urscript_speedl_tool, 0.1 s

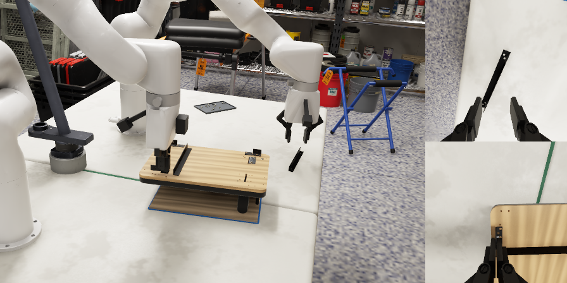R -92 474 943, 0 100 2, 18 -2 98, 1. L 291 523 1265, -1 100 0, -100 -1 0, 45. Camera 610, 2 40 91, 100 -5 0

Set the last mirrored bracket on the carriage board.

speedl(in_tool([0.000, 0.000, 0.000, 0.00, 0.00, 0.00]), a=5) # right
rq_move(255) # right
speedl(in_tool([0.000, 0.000, 0.000, 0.00, 0.00, 0.00]), a=5) # left
rq_move(126) # left
